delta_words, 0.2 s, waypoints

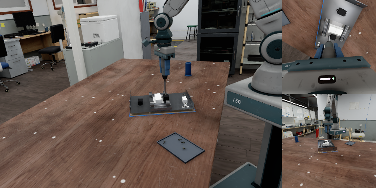R 88 310 955, 0 100 1, -40 -1 92, 34. Base. Camera 497, -3 40 92, 100 7 0

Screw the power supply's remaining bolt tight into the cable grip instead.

R right 82 up 1 near 39 cw 12 tipright 1 close 34 B500500500
